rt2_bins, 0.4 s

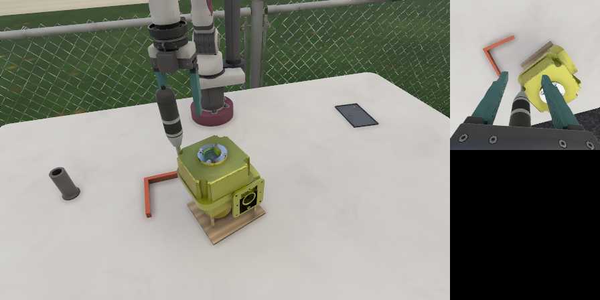R 373 -118 270, 1 2 -100, 41 91 2, 56. Camera 866 -125 561, -74 15 -65, 22 97 -4

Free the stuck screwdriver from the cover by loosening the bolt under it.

0 130 126 128 128 128 128 76
